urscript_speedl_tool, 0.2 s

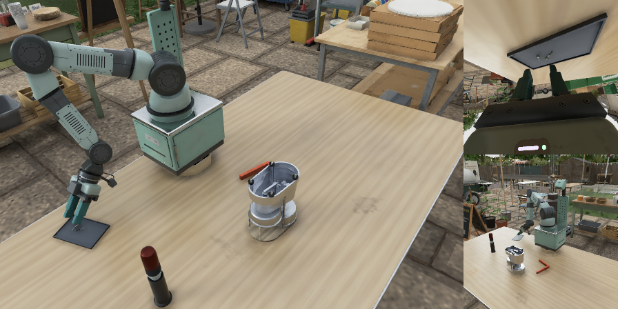R -544 801 735, -41 72 -56, 81 0 -58, 36. Camera 848, -3 62 79, 100 5 0

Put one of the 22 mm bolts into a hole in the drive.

speedl(in_tool([0.011, 0.000, 0.011, 0.00, 0.00, 0.00]), a=5)
rq_move(220)
